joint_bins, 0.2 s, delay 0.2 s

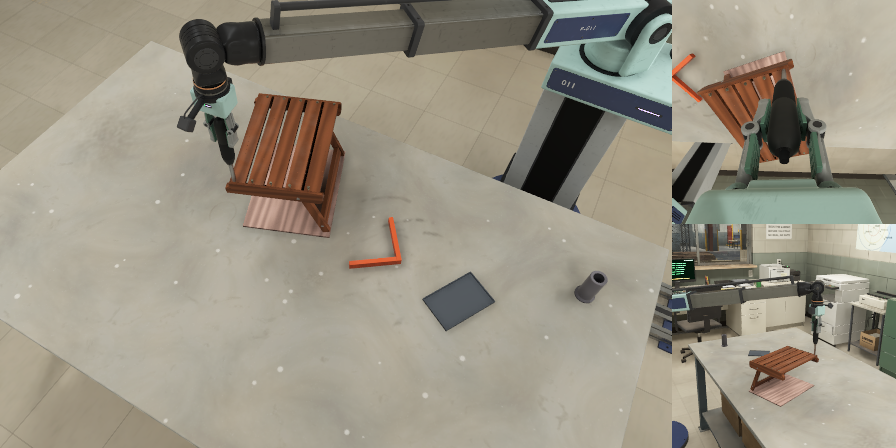R joints 40 99 282 282 -1 -99 -47, 824 -653 343, 0 -1 -100, 12 -99 1, 30. Torso joints 675. Base. Camera 1379 -60 1177, -48 -27 -83, -50 87 0

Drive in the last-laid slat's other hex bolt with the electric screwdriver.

127 132 126 126 128 124 129 51 128 128 128 128
